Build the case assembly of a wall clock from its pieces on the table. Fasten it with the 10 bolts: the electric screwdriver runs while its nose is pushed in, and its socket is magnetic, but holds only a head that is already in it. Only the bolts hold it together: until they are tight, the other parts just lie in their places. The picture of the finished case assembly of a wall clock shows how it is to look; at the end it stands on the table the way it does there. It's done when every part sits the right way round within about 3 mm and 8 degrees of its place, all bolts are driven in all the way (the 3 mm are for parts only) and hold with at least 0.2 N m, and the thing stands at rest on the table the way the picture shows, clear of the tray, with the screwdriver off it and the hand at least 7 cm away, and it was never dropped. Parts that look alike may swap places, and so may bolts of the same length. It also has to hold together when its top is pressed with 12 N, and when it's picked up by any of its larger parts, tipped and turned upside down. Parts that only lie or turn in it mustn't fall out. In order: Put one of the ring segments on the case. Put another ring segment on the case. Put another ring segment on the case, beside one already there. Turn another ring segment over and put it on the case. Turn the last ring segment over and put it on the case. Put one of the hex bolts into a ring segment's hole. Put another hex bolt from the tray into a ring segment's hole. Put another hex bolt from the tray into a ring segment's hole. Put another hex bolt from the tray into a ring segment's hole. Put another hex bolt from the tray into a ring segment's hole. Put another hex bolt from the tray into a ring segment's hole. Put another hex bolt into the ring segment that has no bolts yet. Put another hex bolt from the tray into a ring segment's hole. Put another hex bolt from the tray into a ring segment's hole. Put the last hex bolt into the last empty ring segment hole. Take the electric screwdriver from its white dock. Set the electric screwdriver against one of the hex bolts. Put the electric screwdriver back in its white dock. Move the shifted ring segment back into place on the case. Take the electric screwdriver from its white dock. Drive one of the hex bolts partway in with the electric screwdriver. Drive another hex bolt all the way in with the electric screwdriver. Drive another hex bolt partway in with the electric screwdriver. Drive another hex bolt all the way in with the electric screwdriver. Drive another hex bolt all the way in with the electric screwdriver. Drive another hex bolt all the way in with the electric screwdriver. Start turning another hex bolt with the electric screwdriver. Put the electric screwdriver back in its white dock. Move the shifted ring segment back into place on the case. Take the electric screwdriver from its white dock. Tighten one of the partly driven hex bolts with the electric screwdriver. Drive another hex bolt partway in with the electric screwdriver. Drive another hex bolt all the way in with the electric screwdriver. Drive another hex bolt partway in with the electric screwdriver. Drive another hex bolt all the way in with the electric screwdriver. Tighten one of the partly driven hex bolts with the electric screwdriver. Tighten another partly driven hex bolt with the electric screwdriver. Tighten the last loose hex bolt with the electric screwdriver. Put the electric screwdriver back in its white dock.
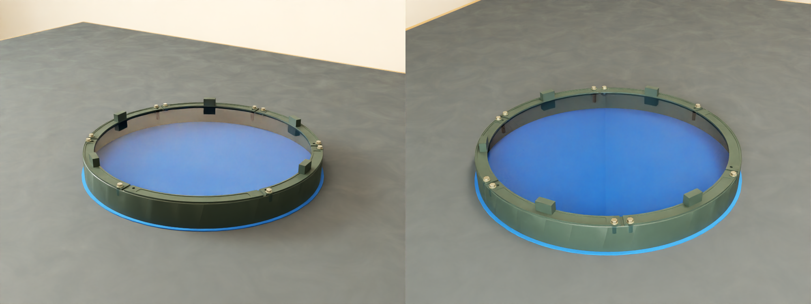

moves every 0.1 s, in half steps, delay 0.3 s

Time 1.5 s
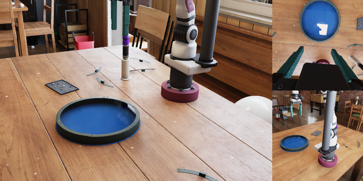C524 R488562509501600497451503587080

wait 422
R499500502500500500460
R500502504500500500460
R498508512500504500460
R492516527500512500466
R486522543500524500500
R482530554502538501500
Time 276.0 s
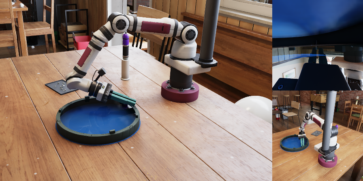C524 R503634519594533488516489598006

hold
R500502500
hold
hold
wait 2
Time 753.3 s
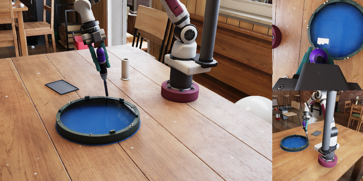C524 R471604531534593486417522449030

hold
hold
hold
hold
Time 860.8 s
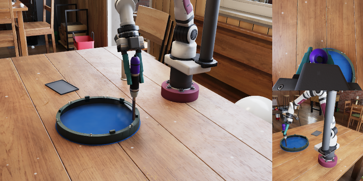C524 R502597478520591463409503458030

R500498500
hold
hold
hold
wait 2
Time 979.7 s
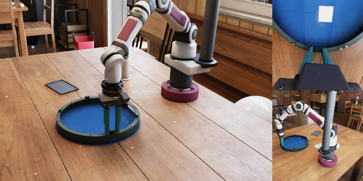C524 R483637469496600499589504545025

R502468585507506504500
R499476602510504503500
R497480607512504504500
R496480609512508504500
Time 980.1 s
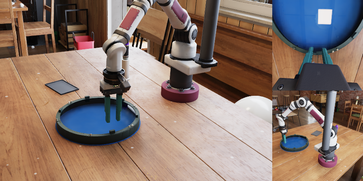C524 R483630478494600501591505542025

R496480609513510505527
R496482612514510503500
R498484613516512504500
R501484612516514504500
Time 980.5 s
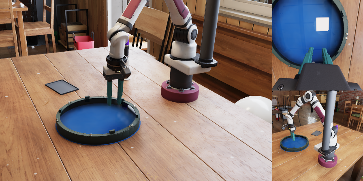C524 R482625501491599507592506538025

R501482612516514504500
R498482613515516501500
R498482613515518501500
R497482610517520502500
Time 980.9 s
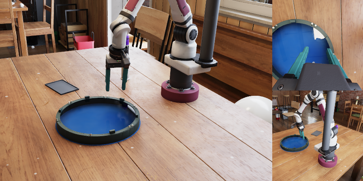C524 R482622525489598517595505531052

R497484610517522502500
R500484609515522501500
R505484609513524500500
R506484610514526499500
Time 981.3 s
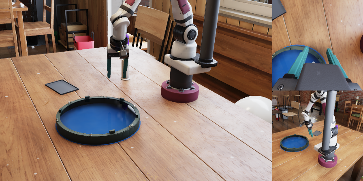C524 R482618548491596527598504518052

R505482609514528499500
R505482605513532498500
R505482600513532498500
R506486594510526499500
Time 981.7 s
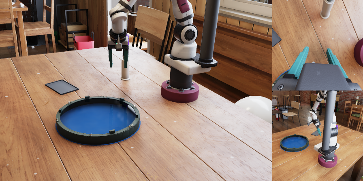C524 R483615572497594535600503501052

R506492578510516499500
R505496553507510499500
R505498532
R504498518
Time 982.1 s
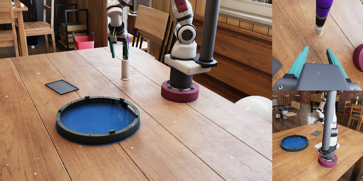C524 R484612592506592540598502481052

R502498508
hold
R499500502
hold
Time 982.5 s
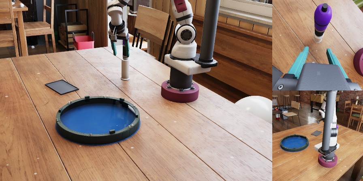C524 R485611599507591542598503478052

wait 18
R501500503
R502500505
R506500519
R512500536
R515500551
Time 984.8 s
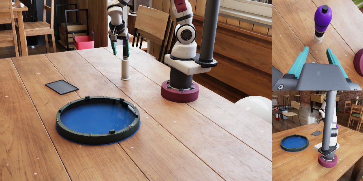C524 R485611599507590542598503478052

R517498561
R515498556
R512498541
R507498524
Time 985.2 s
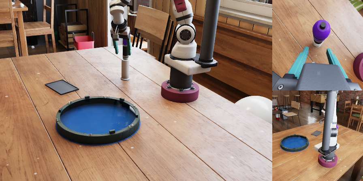C524 R487611606507591542598502478052

R502498513
R500500504
hold
hold
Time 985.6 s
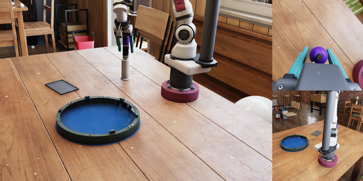C524 R490611615507591541598502478052

R500500500500500500460
R500500500500500500460
R500500500500500500460
R500500500500500500466
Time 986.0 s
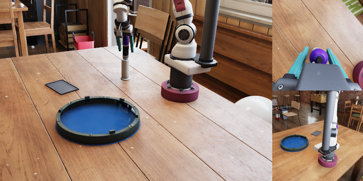C524 R490611616507590542598502478052

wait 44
R500496500
R500488500
R500470500
R503450499
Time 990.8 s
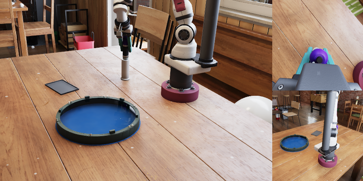C524 R490611616507590542598503478030

R503424499
R502406501
R501400503501500498500
R500408500503496499500
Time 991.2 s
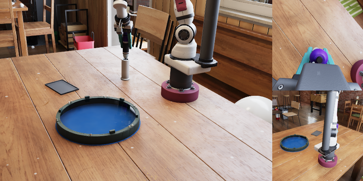C524 R490605616507591542598503478030

R491428486503494499500
R483454468501490498500
R474484447501484498500
R467506430500478500500
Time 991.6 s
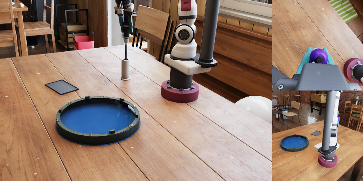C524 R491585616506590542598503479030

R462518418499474502500
R461522413499470502500
R464524410497468501500
R468526408497468501500
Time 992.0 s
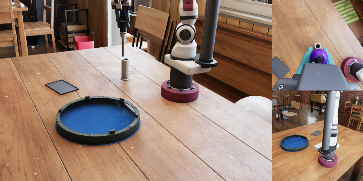C524 R486580605502590544600502490030

R473524403497470501500
R475524403498470499500
R478522402496468500500
R483522402496468500500
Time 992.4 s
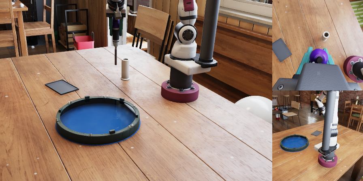C524 R477586584491589544599503516030

R485522401497470501500
R489524403498470499500
R490526413496474498500
R493524428496480500500
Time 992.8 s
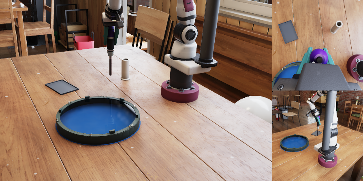C524 R473590565483590540594502535030

R496522452497488501500
R500520475498494499500
R499516490
R499508497
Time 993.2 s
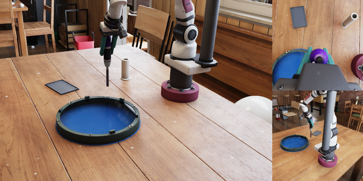C524 R471595547476590536586502551030

R500502500
hold
hold
hold
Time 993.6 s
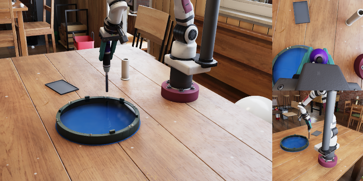C524 R471599544476590535585502553030

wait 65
R501502498
R502504496
R501508494
R502508492
R504508493
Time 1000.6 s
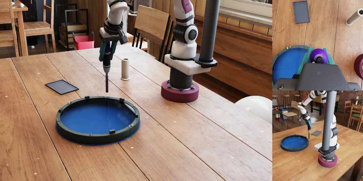C524 R471599544475590535585502553030

R502508496
R501508498
R501508498
R501508498
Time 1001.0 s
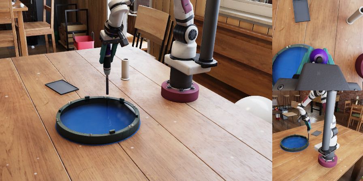C524 R471601542475590535585502553030

R502508501
R502508501
R502510501
R500512500
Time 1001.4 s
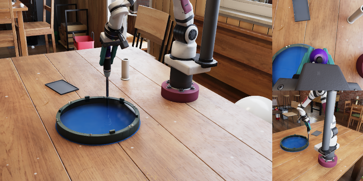C524 R471603542475590535584502553030

R502512501
R502508501498500499500
hold
hold
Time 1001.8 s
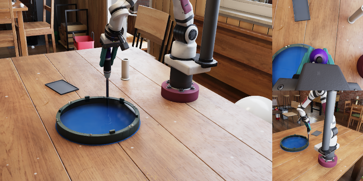C524 R471604542475590535584502554030

R500508500
hold
hold
hold
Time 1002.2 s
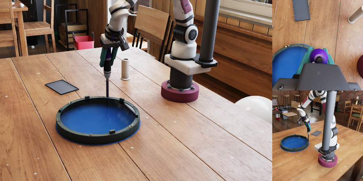C524 R471604542475590535584503554030

hold
hold
hold
hold
